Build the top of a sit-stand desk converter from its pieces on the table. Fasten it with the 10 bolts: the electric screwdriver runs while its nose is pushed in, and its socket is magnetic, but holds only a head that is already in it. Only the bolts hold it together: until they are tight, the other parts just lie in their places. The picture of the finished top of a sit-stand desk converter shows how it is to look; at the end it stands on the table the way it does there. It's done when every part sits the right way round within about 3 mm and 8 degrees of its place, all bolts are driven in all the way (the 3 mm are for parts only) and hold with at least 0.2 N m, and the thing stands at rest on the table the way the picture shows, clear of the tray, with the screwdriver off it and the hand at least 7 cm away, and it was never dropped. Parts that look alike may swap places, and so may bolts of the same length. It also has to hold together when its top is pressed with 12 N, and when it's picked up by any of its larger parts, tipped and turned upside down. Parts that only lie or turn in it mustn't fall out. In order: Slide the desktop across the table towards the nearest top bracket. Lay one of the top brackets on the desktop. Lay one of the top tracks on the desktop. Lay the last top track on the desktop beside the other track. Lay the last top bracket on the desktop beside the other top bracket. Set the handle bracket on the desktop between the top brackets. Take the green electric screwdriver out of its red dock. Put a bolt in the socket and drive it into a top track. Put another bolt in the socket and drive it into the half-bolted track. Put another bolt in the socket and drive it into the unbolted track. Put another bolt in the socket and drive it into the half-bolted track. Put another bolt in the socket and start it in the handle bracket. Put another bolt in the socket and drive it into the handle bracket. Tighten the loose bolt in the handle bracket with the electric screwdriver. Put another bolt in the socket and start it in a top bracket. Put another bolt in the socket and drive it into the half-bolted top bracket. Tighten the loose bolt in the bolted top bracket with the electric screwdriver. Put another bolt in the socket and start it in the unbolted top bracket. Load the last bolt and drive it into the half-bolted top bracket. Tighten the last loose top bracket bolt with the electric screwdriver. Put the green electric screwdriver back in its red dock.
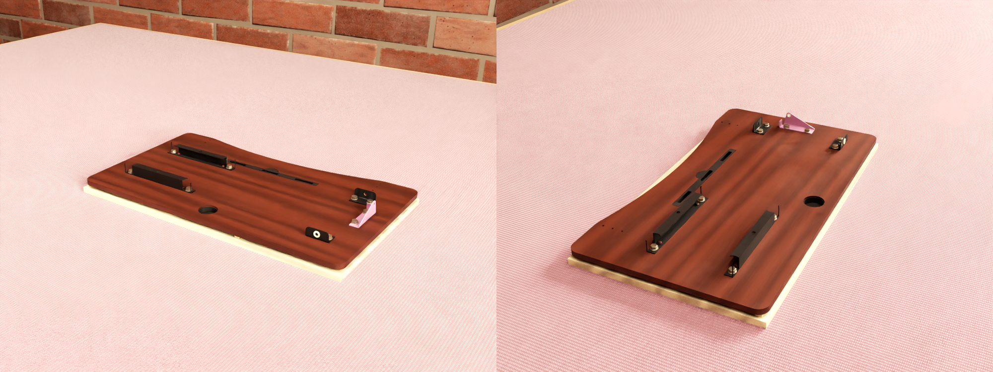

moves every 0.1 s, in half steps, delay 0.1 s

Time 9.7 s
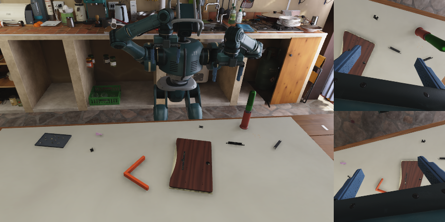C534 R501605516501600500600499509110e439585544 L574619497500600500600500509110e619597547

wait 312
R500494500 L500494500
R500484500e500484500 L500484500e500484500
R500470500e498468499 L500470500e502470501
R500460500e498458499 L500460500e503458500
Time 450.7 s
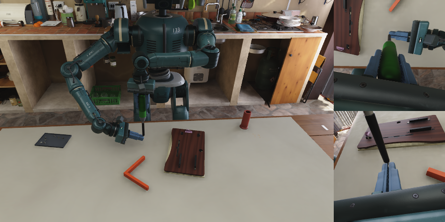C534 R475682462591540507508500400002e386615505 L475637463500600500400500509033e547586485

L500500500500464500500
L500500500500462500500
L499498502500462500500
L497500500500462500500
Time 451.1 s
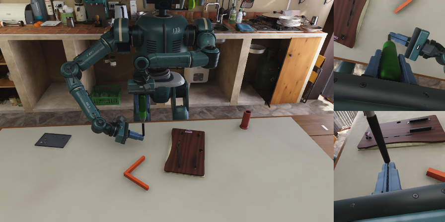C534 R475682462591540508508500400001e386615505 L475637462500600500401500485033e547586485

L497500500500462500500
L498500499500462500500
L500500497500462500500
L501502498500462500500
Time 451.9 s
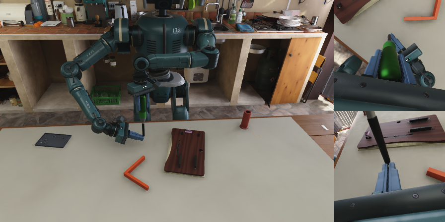C534 R475682462591540507508500400002e387615505 L475638462500600500425500434033e546586485

L499500502500462500500
L497500500500462500500
L498500499500462500500
L500500500500464500500
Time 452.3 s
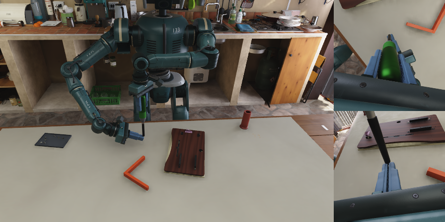C534 R475682462591540507508500400001e387615505 L475638462500600500447500415033e546587485

L500500500500500500500
L500500500500554500500
L500500500500586500500
L500500500500594500500
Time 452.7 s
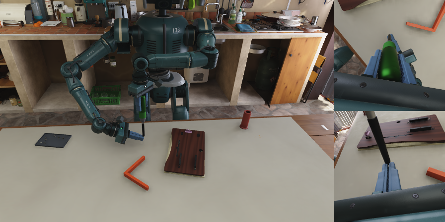C534 R475682462591540507508500400001e387615505 L475638462501600500434501424033e546586485

L500500500500594500500
L500500500500594500500
L500500500500594500500
L500500500500594500500
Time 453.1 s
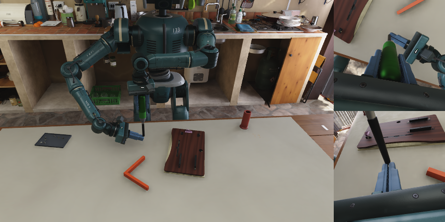C534 R475682462591540507508500400002e387615505 L475638462501600500401501484033e546586485

L500498500499562502500
L500498500499512502500
L500500500500486500500
L500500500
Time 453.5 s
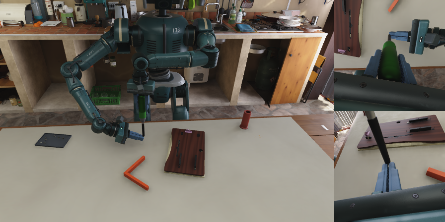C534 R475682462591540507508500400002e386615505 L475638462500600500401500514033e546585485

hold
hold
hold
Le503488500
hold
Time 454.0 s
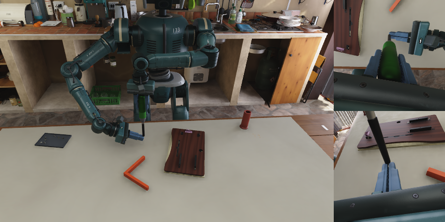C534 R475682462591540507508500400002e387615505 L475638462501600500401501513033e546585485

hold
hold
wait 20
R500500500500500500514
R500500500500500500510
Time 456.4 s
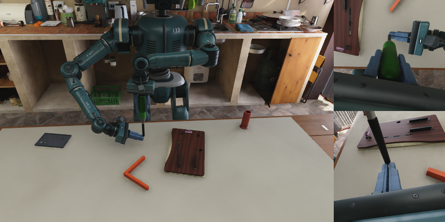C534 R475682462591540507508500400004e386615505 L475638462501600500401501513033e546584485

hold
hold
L500494500
L504480498
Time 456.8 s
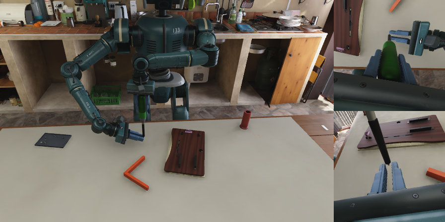C534 R475682462591540507508500400012e386615505 L475638462501600500401501513033e546584485

L514472491
L540482472
L564498453
R498502499499500504500 L576504439
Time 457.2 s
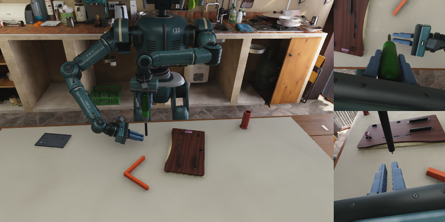C534 R475682462591540507508500400012e386615505 L480635458501600500401501513033e549582485

R509504494499500509500 L579506436
R546504491498500516500 L579506436
R584502487498500523500 L579506439
R602504482497500528500 L577508437
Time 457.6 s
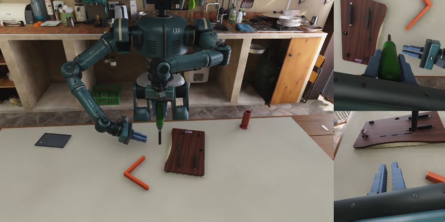C534 R484683460586550507508500400012e391613499 L499637443501600500401501513033e561583485

R603506481497500528500e583460422 L573508440
R602504485497500528500 L569508442
R600500488496500529500 L562512449
R593498491496500529500 L542524466
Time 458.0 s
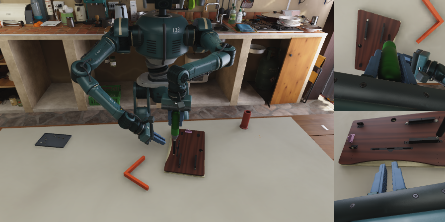C534 R503684457576564506508500400012e405606486 L513639432500600500401500513033e564584486

R579502490497500525500 L522530484
R552520493497500518500 L508522496
R528536496500500510500 L503510500
R508534499
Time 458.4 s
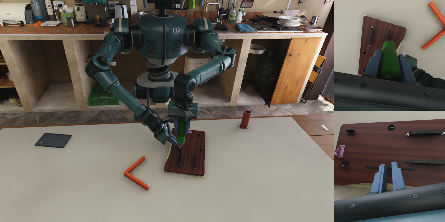C534 R518686455565576505509499400012e428596476 L517644428501600500401501513033e565587486

R500524500
R498514499
R500508500
R500504500
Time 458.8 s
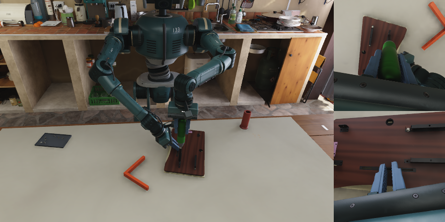C534 R518691455565576506509500400012e431601477 L517644428501600500401501513033e565587486

hold
hold
hold
hold
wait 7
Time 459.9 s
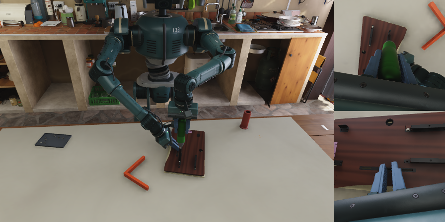C534 R518691455565576506509500400012e431601477 L517644428501600500401501513033e565587486

hold
hold
hold
hold
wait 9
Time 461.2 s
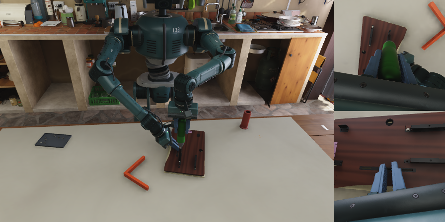C534 R518691455565576506509500400012e431601477 L517644428501600500401501513033e565587486

L501500498
L501502496
L500504493
L500504490
L500506493
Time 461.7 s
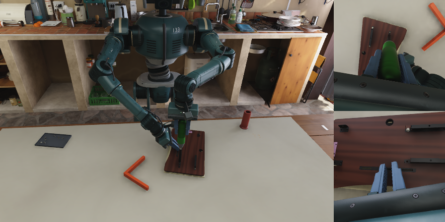C534 R518691455565576506509500400012e431601477 L517645427501600500401501513033e564587486

L501508496
L501508496
L501508496
L500508497
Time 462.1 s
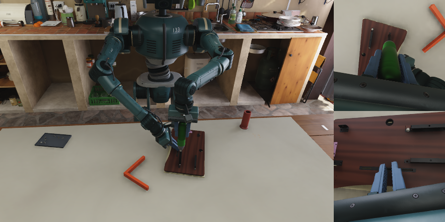C534 R518691455565576506509500400012e431601477 L517647426501600500401501513033e563588486

L500508500
L500506500
L502506501
L503504500
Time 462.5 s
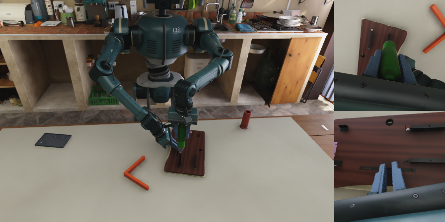C534 R518691455565576506509500400012e431601477 L517649426501600500401501513033e562589486

L501504498
R500500500 L500498500
hold
hold
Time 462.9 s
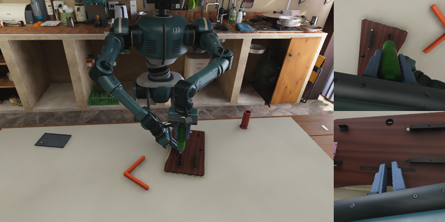C534 R518691455565576506509500400012e431601477 L518649426501600500401501513033e562589486

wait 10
L498496499
L497494498
L497494498
hold
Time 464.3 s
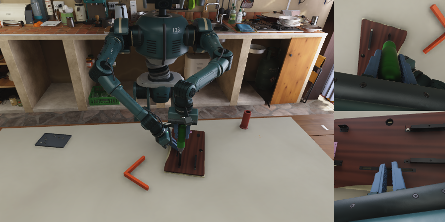C534 R518691455564576506509500400012e431601477 L517649426501600500401501513033e562589486

hold
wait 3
L500500500
L500504500
L500506500
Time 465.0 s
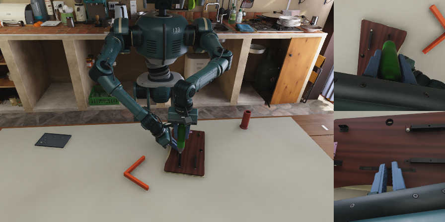C534 R518691455564576506509500400012e431601477 L517649426501600500401501513033e562589486

L500504500
L500504500
L500504500
L500498500
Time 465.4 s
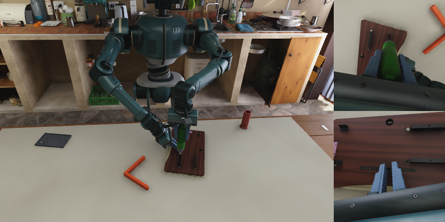C534 R518691455564576506509500400012e431601477 L517650426501600500401501513033e561590486

hold
hold
hold
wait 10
L499500504
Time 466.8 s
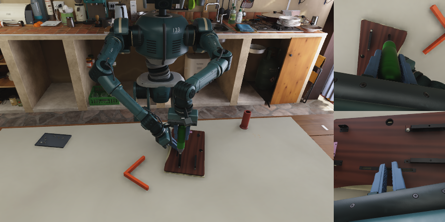C534 R518691455564576506509500400012e431601477 L517650425501600500401501513033e561590486

hold
L497500500
L497500498
L500502497
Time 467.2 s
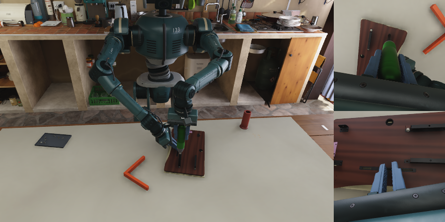C534 R518691455564576506509500400012e431601477 L517650426501600500401501513033e561590486

L502502497
L504502498499500502500
L502502501
L502502504
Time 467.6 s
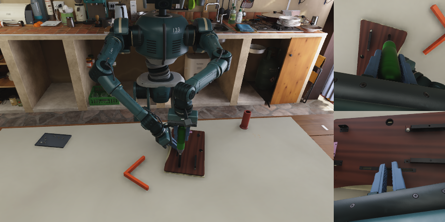C534 R518691455564576506509500400012e431601477 L517651425500600500401500513033e561590486

hold
L499502502
hold
L497502500
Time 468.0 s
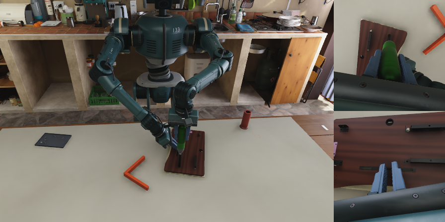C534 R518691455564576506509500400012e431601477 L517651426500600499401500512033e562590486

L498502499
hold
hold
L500500500
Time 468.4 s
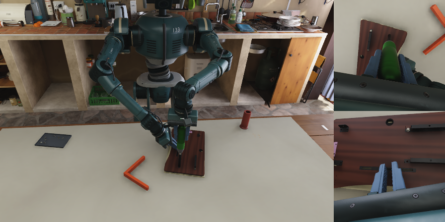C534 R518691455564576506509500400012e431601477 L517651426501600499401501513033e562590486

hold
hold
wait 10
L502500501
L502500504
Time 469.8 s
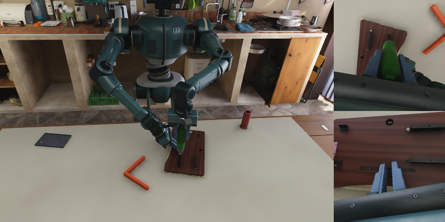C534 R518691455564576506509500400012e431601477 L517651426500600500401500513033e562590486

L500500503
L497500500
L496500499
L497500498
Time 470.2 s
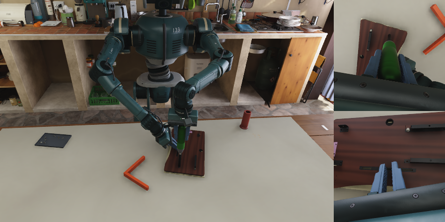C534 R518691455564576506509500400012e431601477 L517651426500600499401501512033e562590486

L498500496
L501500496
L504500498
L504502501
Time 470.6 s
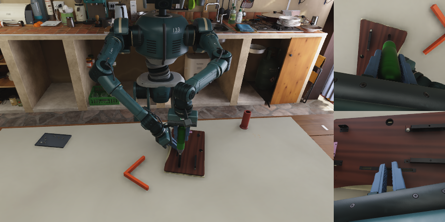C534 R518691455564576506509500400012e431601477 L517651426500600500401500512033e561590486

L503502502
L500502503
L499500502
L497502500
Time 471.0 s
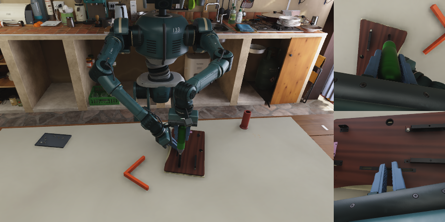C534 R518691455564576506509500400012e431601477 L517651426500600499401500513033e563590486

hold
L498500499
hold
hold
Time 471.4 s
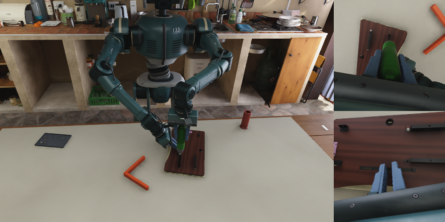C534 R518691455564576506509500400012e431601477 L517651426500600500401500513033e562590486

L500500500
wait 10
L500502500
L500506500
L500508500
L500510500
L500510500
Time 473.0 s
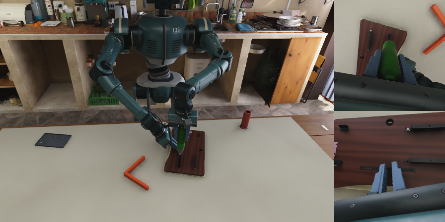C534 R518691455564576506509500400012e431601477 L517651426500600500401500512033e562590486

L500510500
L500510500
L500512500
hold
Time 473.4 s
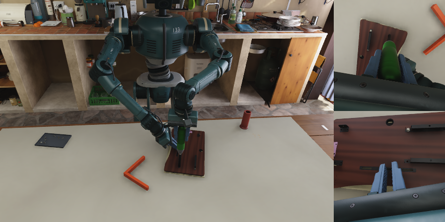C534 R518691455564576506509500400012e431601477 L517652426500600500401500512033e562591486

L500512500
hold
hold
L500512500
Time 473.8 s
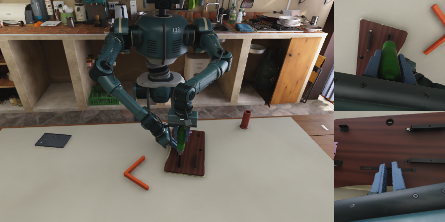C534 R518691455564576506509500400012e431601477 L517652426500600500401500512033e562591486

hold
L500512500
hold
L500512500
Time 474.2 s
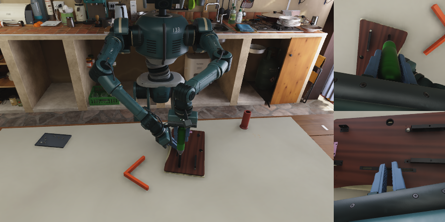C534 R518691455564576506509500400012e431601477 L517652426500600500401500512033e562591486

L500514500
hold
L500512500
hold
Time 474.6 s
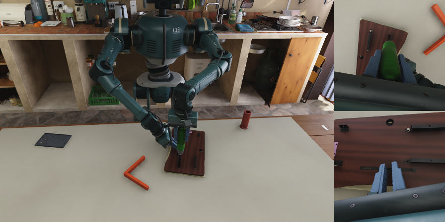C534 R518691455564576506509500400012e431601477 L517653426500600500401500512033e562591486

L500512500
hold
L500512500
hold
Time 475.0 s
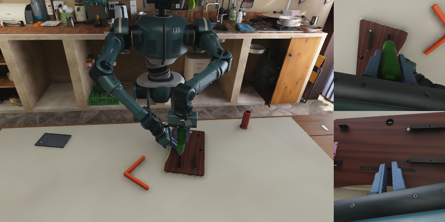C534 R518691455564576506509500400012e431601477 L517653426500600500401500512033e562591486

L500514500
hold
hold
hold
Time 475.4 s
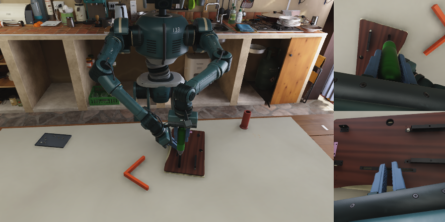C534 R518691455564576506509500400012e431601477 L517653426500600500401500511033e562591486

hold
L500512500500500500500
hold
hold
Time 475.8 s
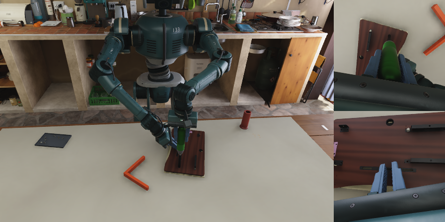C534 R518691455564576506509500400012e431601477 L517653426500600500401500512033e561591486

hold
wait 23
L500510500
R498504499 L501504498
R498506499 L501496498
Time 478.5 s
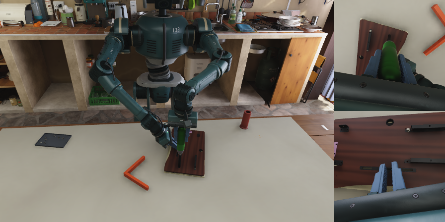C534 R518691455564576506509500400012e431601477 L517653426500600500401500512033e561591486

R498506499 L501490498
L500486497
L500476500
L499464504
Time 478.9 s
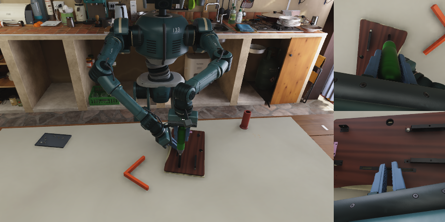C534 R518691455565576506509500400012e431601477 L517651426500600500401500512033e562590486

L501456508
R498500499 L503454510
R498484499 L503462510
R497464498 L501476508
